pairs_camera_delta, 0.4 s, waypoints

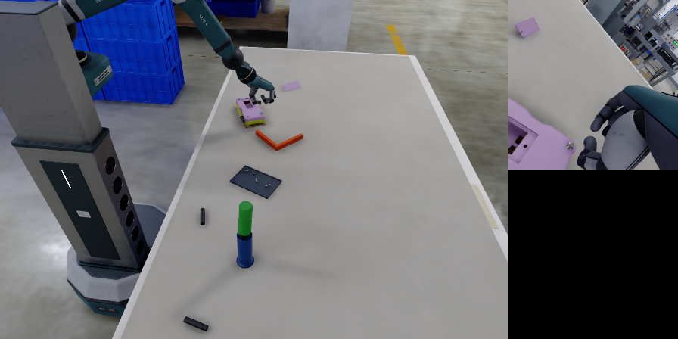R 34 -253 1354, 0 75 66, 98 -11 13, 3, tips 17 34 106, 18 60 108, 7 44 74. Base. Camera 1551, 0 -75 -66

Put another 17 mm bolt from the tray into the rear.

position x=-12 y=+109 z=-95 rotation rx=-1.9 ry=+8.0 rz=+6.6 thumb thumb_x=+0 thumb_y=+0 thumb_z=+0 index index_x=+0 index_y=+0 index_z=-1 middle middle_x=+0 middle_y=+0 middle_z=+0 | base forward=+0 left=+0 turn_left=+0.0
